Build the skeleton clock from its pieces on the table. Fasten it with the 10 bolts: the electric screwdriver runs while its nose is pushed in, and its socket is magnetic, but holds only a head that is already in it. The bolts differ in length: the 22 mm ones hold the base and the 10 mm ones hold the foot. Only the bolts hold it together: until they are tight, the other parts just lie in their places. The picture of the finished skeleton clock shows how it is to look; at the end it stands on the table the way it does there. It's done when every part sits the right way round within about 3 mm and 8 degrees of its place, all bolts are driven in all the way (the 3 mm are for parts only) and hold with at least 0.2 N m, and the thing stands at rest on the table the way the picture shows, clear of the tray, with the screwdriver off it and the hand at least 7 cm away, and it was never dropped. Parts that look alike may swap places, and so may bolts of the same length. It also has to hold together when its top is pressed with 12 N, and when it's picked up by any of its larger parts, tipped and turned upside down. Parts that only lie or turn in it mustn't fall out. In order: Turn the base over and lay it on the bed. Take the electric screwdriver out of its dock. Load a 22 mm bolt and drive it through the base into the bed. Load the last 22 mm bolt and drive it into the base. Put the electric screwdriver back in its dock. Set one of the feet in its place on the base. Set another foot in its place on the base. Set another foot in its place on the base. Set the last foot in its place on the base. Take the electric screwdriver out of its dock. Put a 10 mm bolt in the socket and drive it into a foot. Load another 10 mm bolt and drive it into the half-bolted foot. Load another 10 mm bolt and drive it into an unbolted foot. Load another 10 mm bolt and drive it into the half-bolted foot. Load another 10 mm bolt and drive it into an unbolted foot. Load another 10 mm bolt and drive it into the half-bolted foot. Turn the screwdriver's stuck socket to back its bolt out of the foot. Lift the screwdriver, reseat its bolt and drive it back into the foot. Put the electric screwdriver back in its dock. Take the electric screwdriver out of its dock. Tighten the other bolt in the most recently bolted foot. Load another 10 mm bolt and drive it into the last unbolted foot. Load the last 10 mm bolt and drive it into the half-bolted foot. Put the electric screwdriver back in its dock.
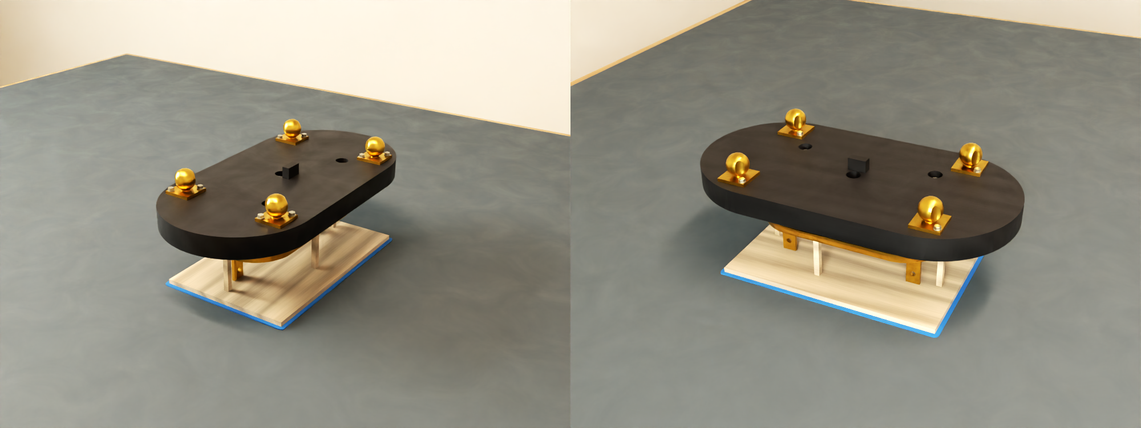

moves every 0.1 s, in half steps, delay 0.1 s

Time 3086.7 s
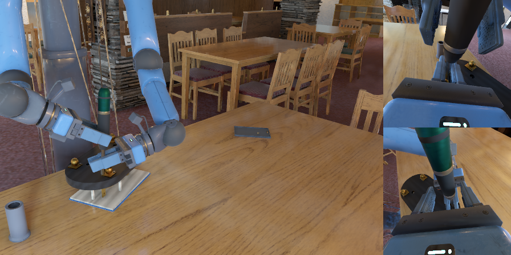C523 R449589455577552537546495411062e372571506 L439606449413522455455504589014e467560543

L504498497502480500500
L506498497502482500500
L506498499500482502500
L506498499500480500500
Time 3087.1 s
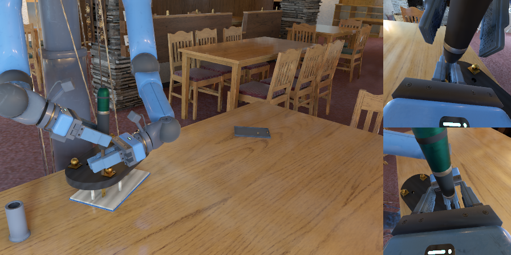C523 R448589455577552537546495411062e372571506 L440606448420522444443504582014e463565551

L504498499500480500500
L504498499500480500500
L504498499502480500500
L506498499502480502500
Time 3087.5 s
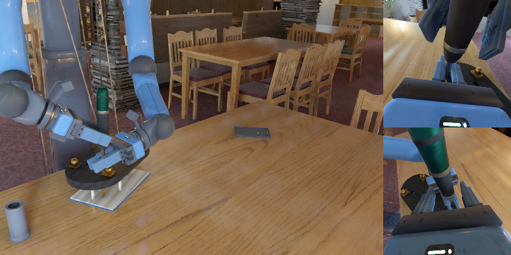C523 R449589455577552537546495411062e372571506 L441606447430522432431504572014e460568558

L506498501500480502500
L504498501500482500500
L504498501500482500500
L506498501500480500500
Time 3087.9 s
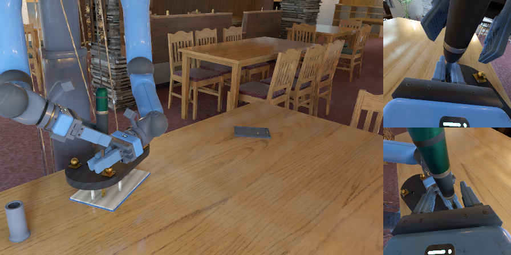C523 R449589455577552537546495411062e372571506 L441606446440522423422503562014e457570564

L506498499500480500500
L506498501500480500500
L506498501500480500500
L506498501500480500500
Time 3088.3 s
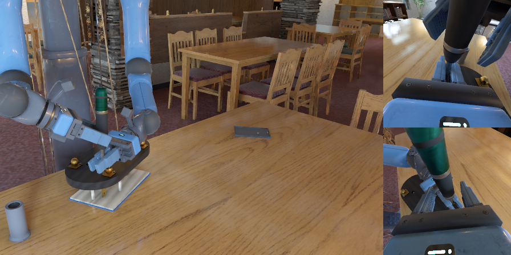C523 R448589455577552537546495411062e372571506 L442606445452521415413503550014e455572570

L506498501500484500500
hold
hold
hold
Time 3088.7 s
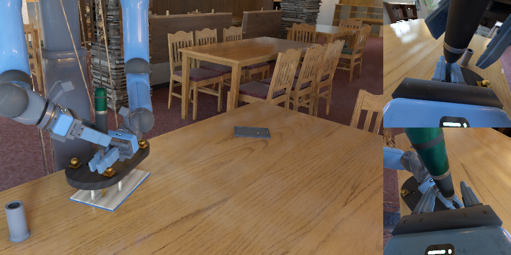C523 R448589455577552537546495411062e372571506 L443606445460522411409502542014e454573573

hold
hold
hold
L501500504500500500514
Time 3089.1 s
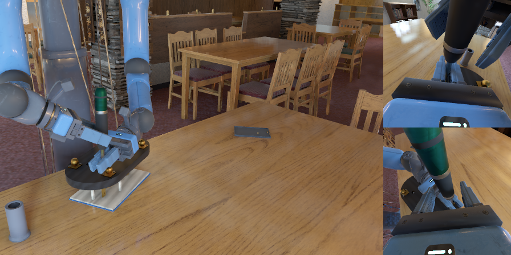C523 R448589455577552537546495411062e372571506 L443606445460522411409502542014e454573573

L501500504500500500510
hold
hold
hold
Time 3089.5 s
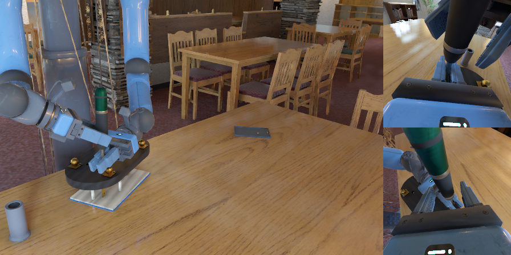C523 R449589455577552537546495411062e372571506 L443606445460521411409502542018e454573573

hold
hold
R498500500500500498500 L500498498
hold
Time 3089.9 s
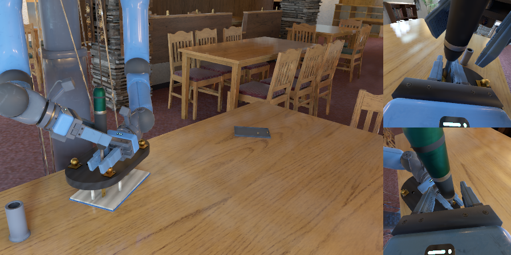C523 R449589455577552537546495411062e372571506 L443606446460522411409502542024e454573573

R498500500499500496500 L496498501500512498500
R498500500 L494498503500526498500
R498500500501500496500 L493500505500532498500
R498500498501500496500 L493500505499532496500
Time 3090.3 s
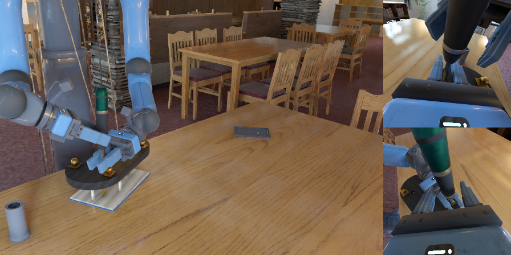C523 R448589455579550537545494411062e371571507 L442605446449522417415504553024e455572570

R498500498500500498500 L493500505501532496500
L493502507501532496500
L495502509500532498500
L495500509500532498500
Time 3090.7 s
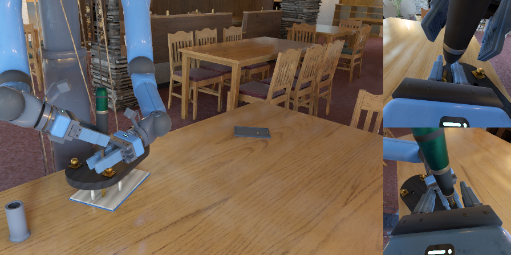C523 R448589455579549537545493411062e371571507 L441606447431524431430506571024e459570562

L495500507499532496500
L493500507501532496500
L495500507501532496500
L497500507499530496500
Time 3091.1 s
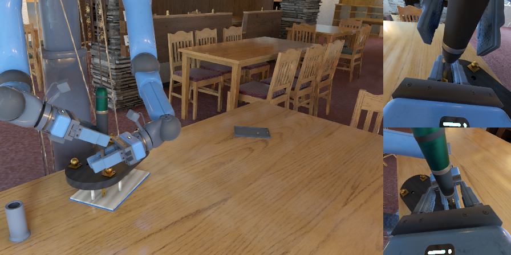C523 R448589455579549537545493411062e371571507 L440606449417525450450507586024e463565551

L497500505500520498500
L498500502
hold
hold
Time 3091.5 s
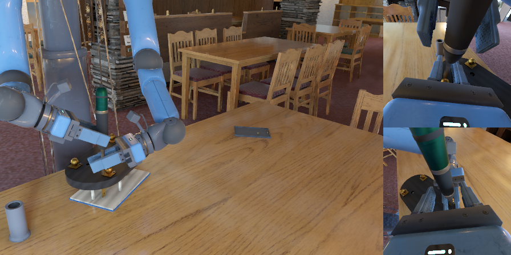C523 R448589455579549537545493411062e371571507 L439606449412526459460508591024e467559542

hold
hold
hold
hold
hold
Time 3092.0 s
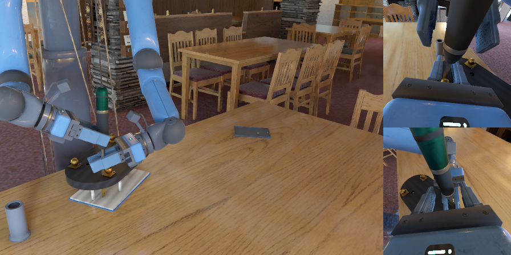C523 R448589455579549537545493411062e371571507 L439606449412526459460508591024e467560543

hold
hold
hold
hold
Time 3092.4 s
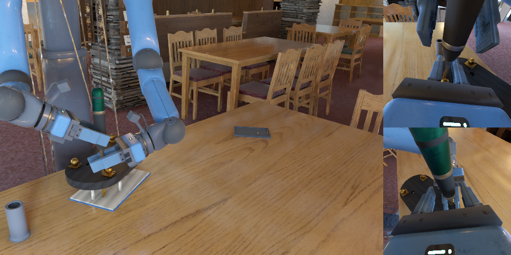C523 R448589455579549537545493411062e371571507 L439606449412526459460508591024e467560543

hold
hold
hold
hold
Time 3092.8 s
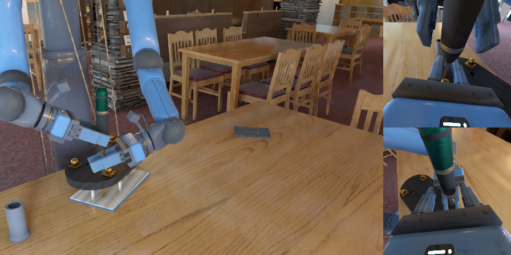C523 R448589455579549537545493411062e371571507 L439606449412526459460508591024e467560543

hold
hold
hold
hold
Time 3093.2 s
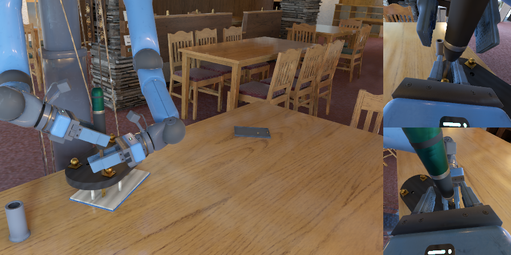C523 R448589455579549537545493411062e371571507 L439606449412526459460508591024e467560543

hold
hold
hold
hold
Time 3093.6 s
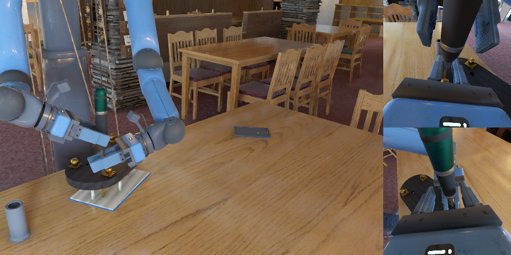C523 R448589455579549537545493411062e371571507 L439606449412526459460508591024e467560543

hold
hold
hold
hold
